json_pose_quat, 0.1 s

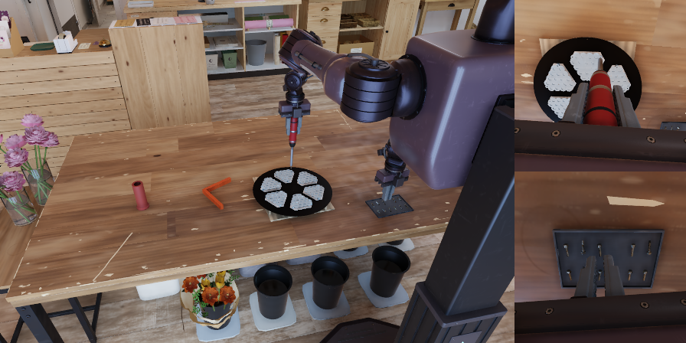R 394 -106 802, 0 0 -100, 17 -99 0, 9. L 639 196 984, 0 0 -100, 0 -100 0, 29. Base. Camera -520 563 1644, 80 -16 -58, -20 -98 -1
{"right": {"position": [0.394, -0.106, 0.802], "rotation": [0.001, 0.997, 0.083, 0.002], "gripper": 0.009}, "left": {"position": [0.639, 0.196, 0.984], "rotation": [0.000, -1.000, -0.001, -0.001], "gripper": 0.029}, "base": [0.000, 0.000, 0.000]}

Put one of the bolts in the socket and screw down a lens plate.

{"right": {"position": [0.394, -0.107, 0.788], "rotation": [0.001, 0.996, 0.088, 0.001]}, "left": {"position": [0.638, 0.195, 0.980], "rotation": [0.001, -1.000, -0.001, -0.001], "gripper": 0.000}}
